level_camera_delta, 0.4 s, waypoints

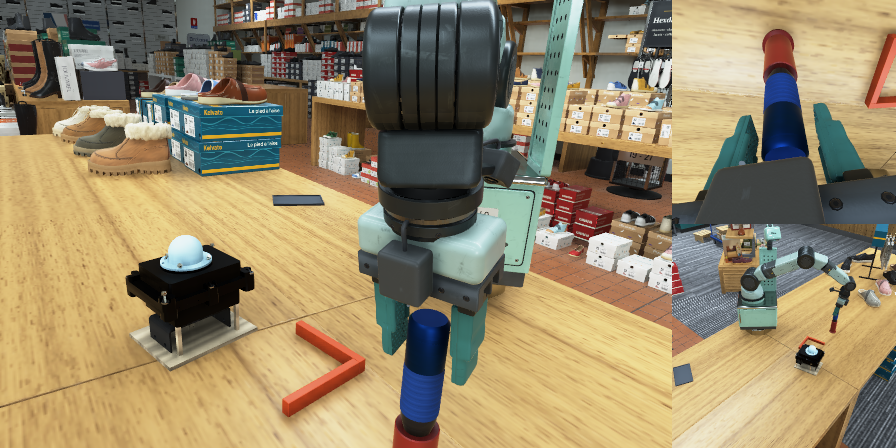R 85 218 333, 12 98 17, -80 0 60, 52. Camera 389, 1 32 95, 100 -4 0

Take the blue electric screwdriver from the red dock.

R500505500500500500500
